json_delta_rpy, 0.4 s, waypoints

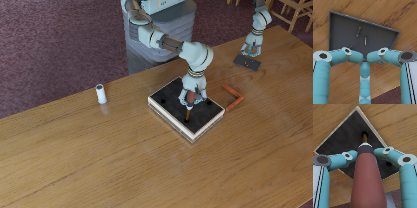R 643 -333 210, 0 -2 -100, -91 -41 1, 25, tips 0 -21 144, 23 12 146, -13 7 143. L 516 284 60, 0 0 -100, -43 -90 0, 9, tips 0 12 133, 11 -6 133, -11 -6 132. Base. Camera 1080 -875 1002, -49 40 -77, 62 78 1

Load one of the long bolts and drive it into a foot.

{"right": {"position": {"x": -0.4, "y": -0.4, "z": -12.7}, "rotation": {"roll": -0.1, "pitch": 0.3, "yaw": 0.5}, "grip": 0.03, "thumb": {"thumb_x": 2.0, "thumb_y": 23.0, "thumb_z": -12.9}, "index": {"index_x": -30.9, "index_y": -24.6, "index_z": -24.6}, "middle": {"middle_x": 11.4, "middle_y": -8.1, "middle_z": -7.3}}, "left": {"position": {"x": 0.8, "y": -0.7, "z": -0.1}, "rotation": {"roll": 0.1, "pitch": 0.0, "yaw": 0.0}, "thumb": {"thumb_x": 0.0, "thumb_y": -0.5, "thumb_z": -0.2}, "index": {"index_x": -0.3, "index_y": 0.3, "index_z": -0.4}, "middle": {"middle_x": 0.4, "middle_y": 0.3, "middle_z": -0.4}}, "base": {"forward": 0.4, "left": -0.4, "turn_left": 0.0}}
